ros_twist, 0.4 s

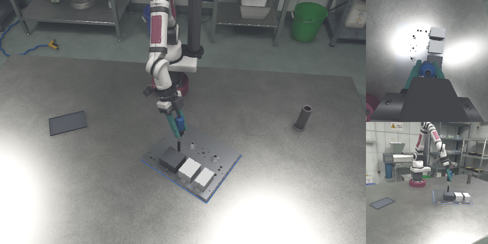R 387 91 168, 21 30 -93, 87 -50 4, 30. Camera 1034 167 965, -65 -7 -76, -10 99 0

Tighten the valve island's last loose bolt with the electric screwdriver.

twist: {linear: {x: -0.001, y: 0.000, z: -0.013}, angular: {x: 0.00, y: 0.00, z: 0.00}}
gripper: {position: 0.000}
